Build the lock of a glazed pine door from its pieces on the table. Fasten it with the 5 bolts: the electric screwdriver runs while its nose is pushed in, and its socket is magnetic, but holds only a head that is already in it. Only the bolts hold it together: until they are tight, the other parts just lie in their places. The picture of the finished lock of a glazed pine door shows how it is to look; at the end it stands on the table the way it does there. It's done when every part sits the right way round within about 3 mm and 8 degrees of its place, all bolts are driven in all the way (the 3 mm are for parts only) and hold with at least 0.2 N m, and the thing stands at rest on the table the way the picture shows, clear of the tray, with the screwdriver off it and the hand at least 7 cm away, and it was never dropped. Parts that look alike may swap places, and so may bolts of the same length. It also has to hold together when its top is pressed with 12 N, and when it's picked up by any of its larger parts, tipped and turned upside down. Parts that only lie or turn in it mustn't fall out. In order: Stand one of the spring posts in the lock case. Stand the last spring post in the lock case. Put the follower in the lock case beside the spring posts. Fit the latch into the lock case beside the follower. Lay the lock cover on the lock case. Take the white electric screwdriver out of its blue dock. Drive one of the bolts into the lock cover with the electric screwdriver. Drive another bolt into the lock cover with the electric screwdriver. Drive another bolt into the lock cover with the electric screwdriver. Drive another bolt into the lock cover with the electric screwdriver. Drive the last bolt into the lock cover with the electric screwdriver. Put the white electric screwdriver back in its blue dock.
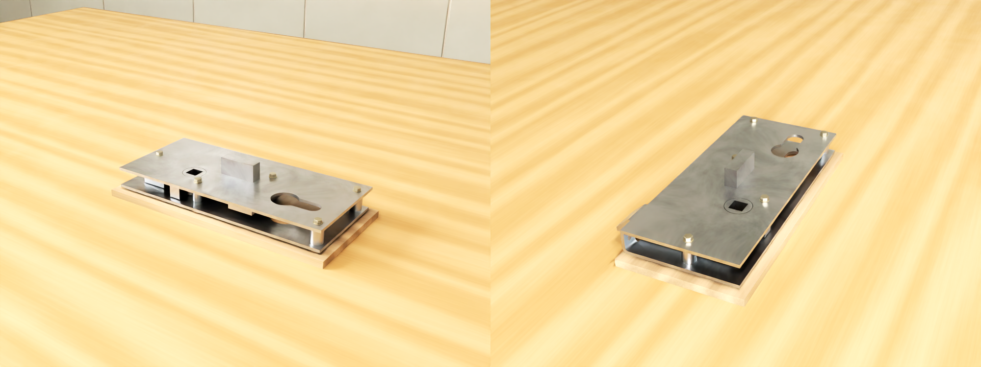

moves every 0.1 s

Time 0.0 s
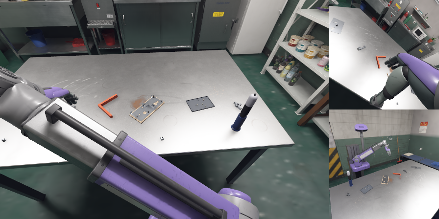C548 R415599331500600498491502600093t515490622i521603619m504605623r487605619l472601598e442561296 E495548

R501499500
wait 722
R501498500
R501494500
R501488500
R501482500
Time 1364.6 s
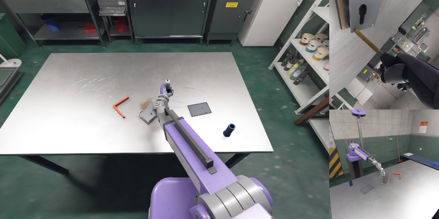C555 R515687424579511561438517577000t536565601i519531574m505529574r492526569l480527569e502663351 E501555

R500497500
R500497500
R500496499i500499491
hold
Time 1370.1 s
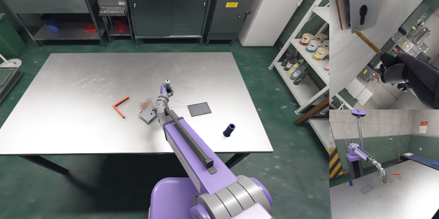C555 R515688425579511561438517577000t536565602i519531574m505529574r492526569l480527569e501664352 E501555

hold
hold
Rt499505497
hold
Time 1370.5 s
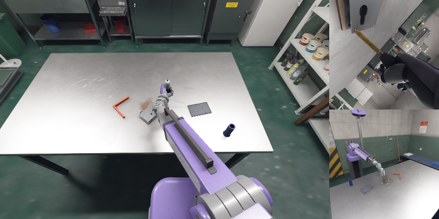C555 R515688425579511561438517577000t536565602i519531574m505529574r492526569l479527569e501664352 E501555

hold
hold
hold
R501503501
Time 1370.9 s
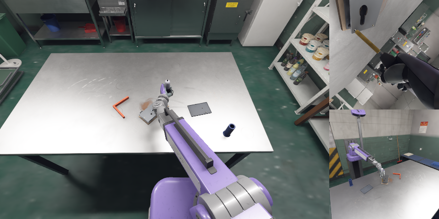C555 R515688425579511561438517577000t537565601i519531574m505529574r492526569l479527569e501664352 E501555

Rl503500482
hold
Rl504500481
Rl503500481
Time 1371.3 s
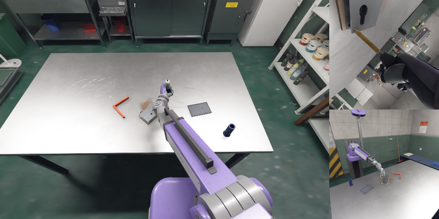C555 R515688425579511561438518577000t537565602i519531574m505529574r492526569l479527569e502664352 E501555

R501502500l504500481
R501500500i501499491l503500481
R500499500
R499497499t498505497
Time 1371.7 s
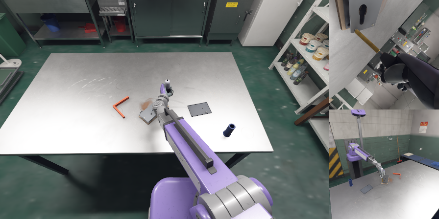C555 R515687424579511561438518577000t537565601i519531574m505529574r492526569l479527569e502663352 E501555

R500497499l503500482
R500496499
R500496499
R499496499
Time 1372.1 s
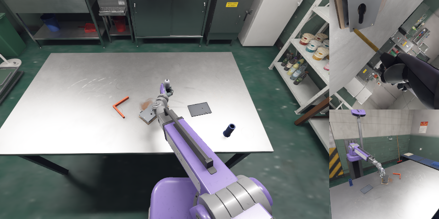C555 R514686424579509561439518577000t537565601i519531574m505529574r492526569l480527569e501663351 E501555

R500496499t497505498
hold
hold
Rl504500482
hold
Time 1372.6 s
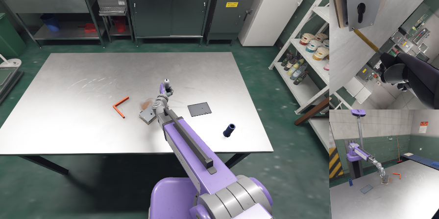C555 R514686424579509561439518577000t536565602i519531574m505529574r492526569l480527569e501663351 E501555

hold
Rt498506496l503500482
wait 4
R502500500
R502502500
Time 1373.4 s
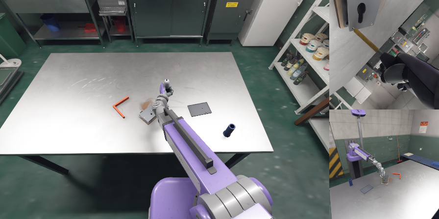C555 R514686424579509561439518577000t536565602i519531573m505529574r492526569l480527569e501663351 E501555

R503503500
R502503500
R503504501500501501500
R502503501r500503484
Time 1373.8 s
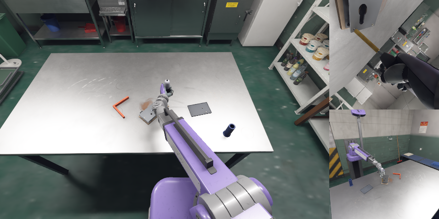C555 R515687424579510560439518577000t536565602i519531573m505529574r492526569l480527569e501663351 E501555

Rl503500482
hold
R501501500i500499492
R501502500
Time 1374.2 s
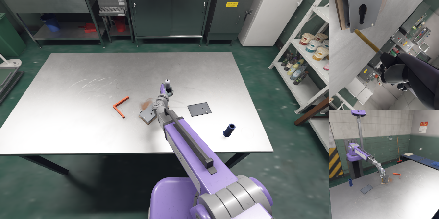C555 R515687424579511560439518577000t536565602i519531574m505529574r492526569l480527569e501663352 E501555

hold
R501502500
R501502500t498505497
hold
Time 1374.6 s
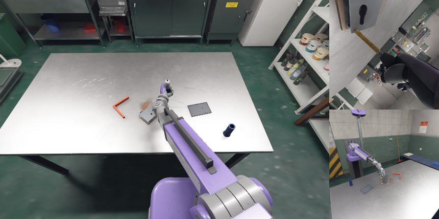C555 R515688424579511560439518577000t536565602i519531574m505529574r492526569l480527569e501663352 E501555

R501502501i501499492
hold
hold
R501502500
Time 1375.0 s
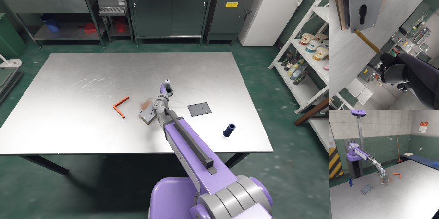C555 R515688425579511560439518577000t536565602i519531574m505529574r492526569l480527569e501663352 E501555

hold
R501503500
hold
Rl503500483
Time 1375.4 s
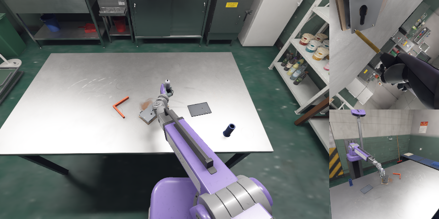C555 R515688424579511560439517577000t536565602i519531574m505529574r492526569l479527569e501664352 E501555

hold
hold
hold
hold
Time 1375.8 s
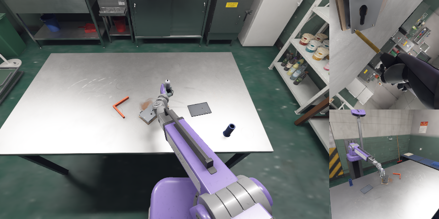C555 R515688424579511560439517577000t536565602i519531574m505529574r492526569l479527569e501664352 E501555

hold
hold
Ri502499491
R501503501
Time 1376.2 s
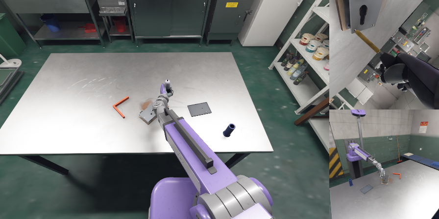C555 R515688424579511560439517577000t536565602i519531574m505529574r492526569l479527569e501664352 E501555

hold
Rr501503483
hold
R501502500
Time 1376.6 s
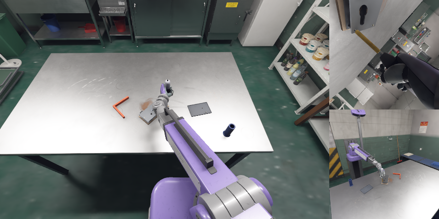C555 R515688425579511560439518577000t536565602i519531574m505529574r492526569l479527569e501664352 E501555

Ri501499491
R501503500
hold
hold
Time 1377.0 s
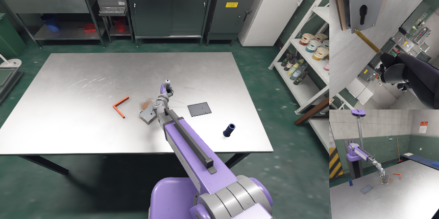C555 R515688425579511560439517577000t536565602i519531574m505529574r492526569l479527569e501664352 E501555

hold
hold
Rr500502483
hold
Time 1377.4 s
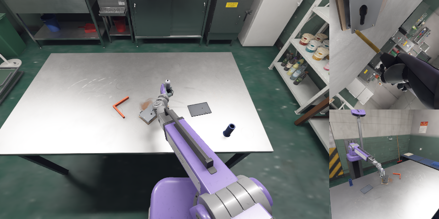C555 R515688425579512560439517577000t536565602i519531574m505529574r492526569l479527569e501664352 E501555

hold
Ri500499491
hold
hold
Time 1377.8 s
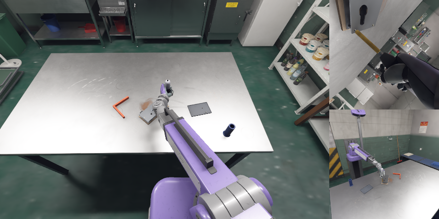C555 R515688425579512560439517577000t536565602i519531574m505529574r492526569l479527569e501664352 E501555

hold
hold
Ri501499491
hold
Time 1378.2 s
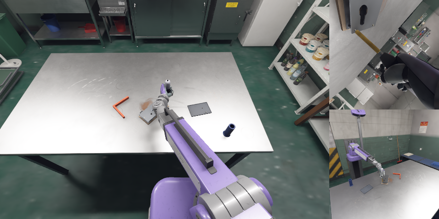C555 R515688425579512560439517577000t536565602i519531574m505529574r492526569l479527569e501664352 E501555

hold
hold
hold
R501502501
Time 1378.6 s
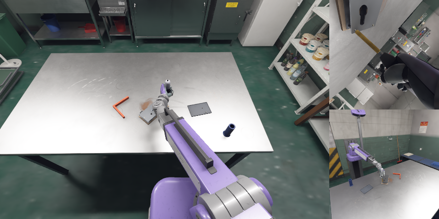C555 R515688425579512560439517577000t536565602i519531574m505529574r492526569l479527569e501664352 E501555

hold
R500500500
R500499499
R500498499
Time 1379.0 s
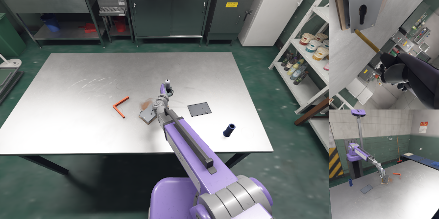C555 R515687424579511560439518577000t536565602i519531574m505529574r492526569l479527569e501663352 E501555

R500498499
R500497499
R499496499
R499496499
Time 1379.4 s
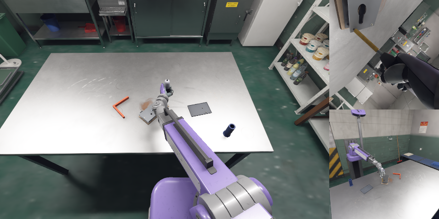C555 R515686424579510560439518577000t536565602i519531574m505529574r492526569l480527569e501663351 E501555

R500495499
hold
R501497500
hold
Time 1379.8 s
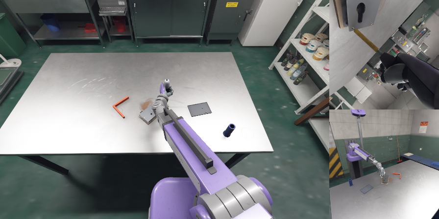C555 R514686424579509560439518577000t536565602i519531574m505529574r492526569l480527569e501662351 E501555

R501498500i502499491
hold
R501498499
Ri501499491
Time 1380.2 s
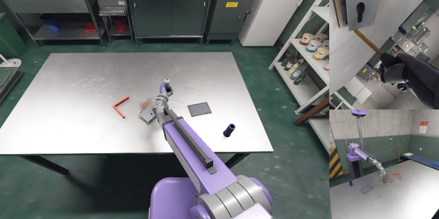C555 R514685424579509560439518577000t536565602i520531574m505529574r492526569l480527569e501662351 E501555

hold
hold
Rl504500483
hold
hold
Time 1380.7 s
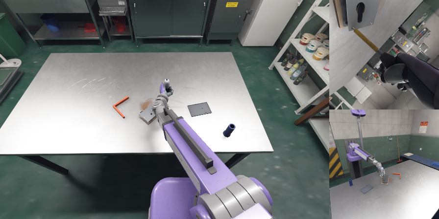C555 R514685424579509560439518577000t536565602i519531574m505529574r492526569l480527569e501662351 E501555

hold
Ri500499491l503500483
hold
hold
hold
hold
hold
hold
hold
hold
Rl502500483
hold
hold
Ri501499491l503500483
hold
Rr500503484
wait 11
Rl504500483
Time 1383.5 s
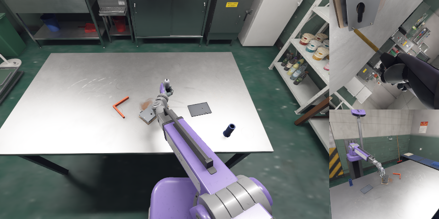C555 R514685424579509560439518577000t536565602i519531574m505529574r492526569l480527569e501662351 E501555

hold
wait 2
Rl503500483
hold
Rr499502483
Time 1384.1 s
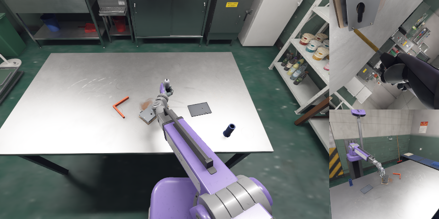C555 R514686424579509560439518577000t536565602i519531574m505529574r491526569l480527569e501662351 E501555

hold
hold
Rl503500483
hold
Rr500503483
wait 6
Rr501503483
hold
hold
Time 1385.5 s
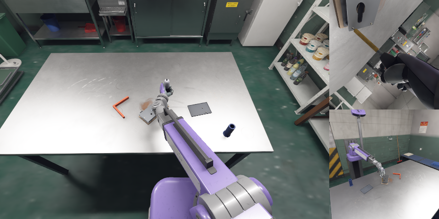C555 R514685424579509560439518577000t536565602i519531574m505529574r492526569l480527569e501662351 E501555

Rl502500483
hold
hold
Rr500502483l503500483
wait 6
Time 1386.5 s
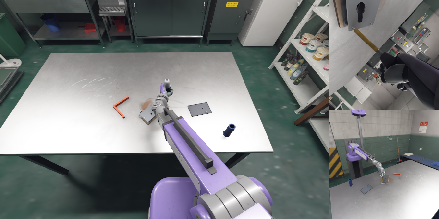C555 R514685424579509560439518577000t536565602i519531574m505529574r492526569l480527569e501662351 E501555

hold
Rr499502483l503500483
hold
hold
hold
hold
hold
Rr500503483
hold
hold
hold
hold
hold
Rr501502483
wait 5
Rr500502483
hold
hold
Ri500499491
hold
hold
hold
hold
Ri501499491
hold
hold
Rr499502483
hold
hold
hold
hold
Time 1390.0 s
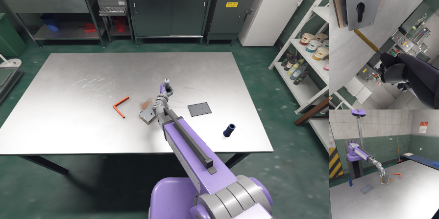C555 R514686424579509560439518577000t536565602i519531574m505529574r491526569l480527569e501662351 E501555

hold
Rr500503483
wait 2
Rl504500483
Rr500502483
hold
Rl503500483
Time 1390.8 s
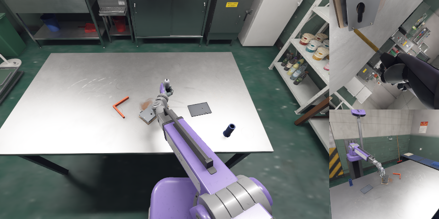C555 R514685424579509560439518577000t536565602i519531574m505529574r491526569l480527569e501662351 E501555

hold
hold
Rr501503483
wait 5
Rr500502483
hold
hold
hold
Rl502500483
hold
hold
Rr500502483l503500483
hold
Ri501499491
hold
hold
hold
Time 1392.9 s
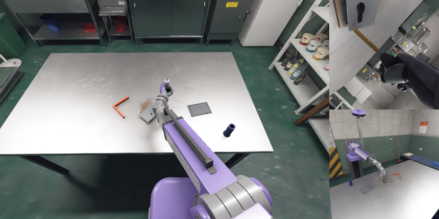C555 R514685424579509560439518577000t536565602i519531574m505529574r492526569l480527569e501662351 E501555

R502499499
R502500499
hold
R501500499
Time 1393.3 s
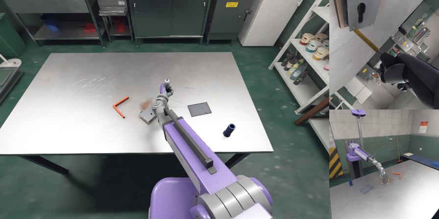C555 R515686424579509560439518577000t536565602i519531574m505529574r492526569l480527569e501663351 E501555

hold
Rr499502483
hold
hold
Rl504500483
hold
hold
Rr500502483l503500483
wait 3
R501500500
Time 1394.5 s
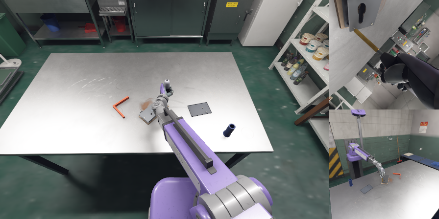C555 R515686424579509560439518577000t536565602i519531574m505529574r491526569l480527569e501663351 E501555

R502501500r501503483
R502502501
R503503501
hold
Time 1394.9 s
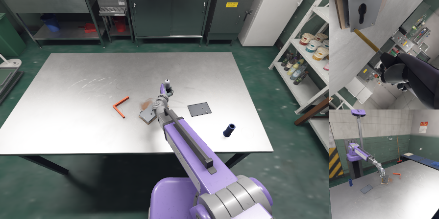C555 R515687424579510560439518577000t536565602i519531573m505529574r492526569l480527569e501663351 E501555

hold
hold
R501501500t497505498
R501502500r500502483
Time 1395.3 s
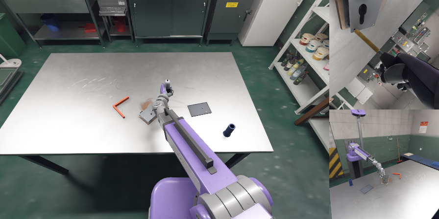C555 R515687424579511560439517577000t536565602i519531573m505529574r492526569l480527569e501663352 E501555

hold
R502502501l503500483
hold
hold
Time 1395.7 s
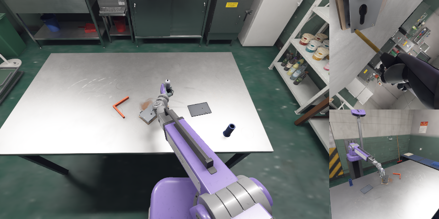C555 R515688424579511560439518577000t536565603i519531573m505529574r492526569l480527569e501663352 E501555

hold
R502502500t498505496
hold
hold
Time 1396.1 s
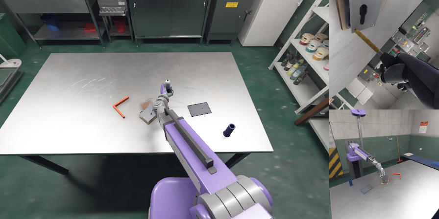C555 R515688424579511560439517577000t536566601i519531573m505529574r492526569l480527569e502663352 E501555

R501502501
hold
hold
R502502500l502500483
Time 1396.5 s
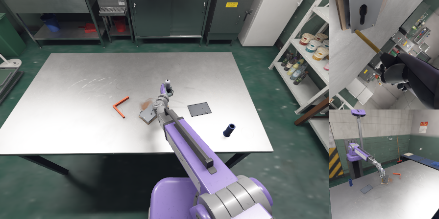C555 R515688425579511560439518577000t536565601i519531573m505529574r492526569l480527569e501663352 E501555

hold
hold
R501503501l503500483
hold
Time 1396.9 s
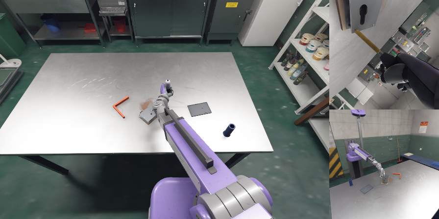C555 R515688425579511560439517577000t536565601i519531573m505529574r492526569l479527569e502664352 E501555

hold
R502502501
hold
hold
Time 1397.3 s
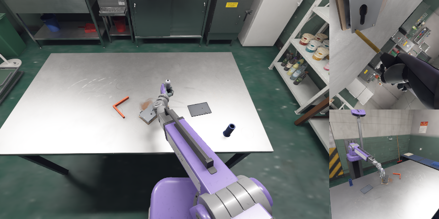C555 R515688425579512560439517577000t536565601i519531573m505529574r492526569l479527569e502663352 E501555

Rl504500483
R501503500
hold
hold
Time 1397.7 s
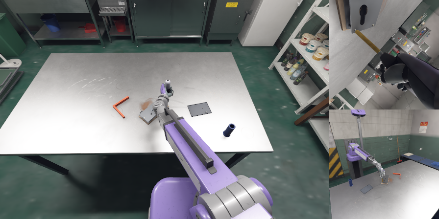C555 R515688425579512560439517577000t536565601i519531573m505529574r492526569l480527569e502664352 E501555

Rl503500483
hold
Rt499505498
hold
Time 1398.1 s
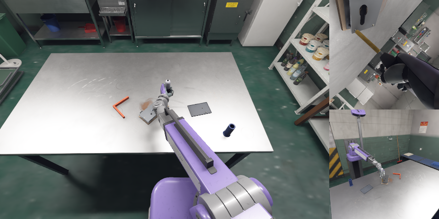C555 R515688425579512560439517577000t536565602i519531573m505529574r492526569l479527569e502664352 E501555

hold
hold
hold
hold
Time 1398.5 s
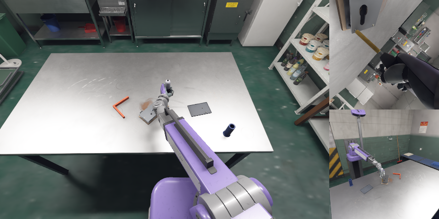C555 R515688425579512560439517577000t537565602i519531573m505529574r492526569l479527569e502664352 E501555

hold
Rt498506496
hold
hold
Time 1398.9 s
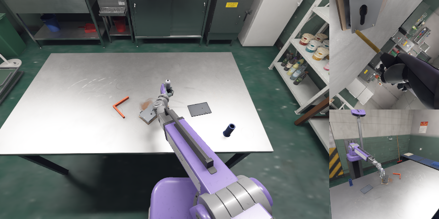C555 R515688425579512560439517577000t537565602i519531573m505529574r492526569l479527569e502664352 E501555

hold
hold
hold
hold
